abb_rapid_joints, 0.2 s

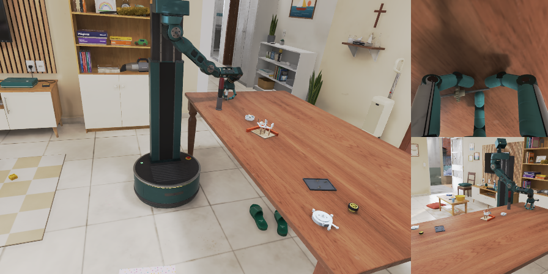R joints -100 44 44 39 -97 78, -79 485 -3, 0 0 -100, 91 41 0, 24, tips 0 -20 136, 17 10 136, -18 10 136. Torso joints 617. Base. Camera 1743 -353 627, -84 32 -44, 31 95 8
MoveAbsJ [-100.4,44.4,43.6,39.1,-97.1,78.1], vmax, fine, tool0;
g_MoveTo 23.6;
Set_thumb [0.0,-20.1,136.1];
Set_index [17.2,9.9,136.0];
Set_middle [-17.6,10.2,136.1];
Set_torso [617.1];
Set_base [0.0,0.0,0.0];

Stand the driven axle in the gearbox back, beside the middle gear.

MoveAbsJ [-100.4,44.5,42.9,39.0,-96.7,77.8], vmax, fine, tool0;
g_MoveTo 21.5;
Set_thumb [0.0,-19.2,136.8];
Set_index [16.2,9.9,136.0];
Set_middle [-16.6,10.2,136.0];
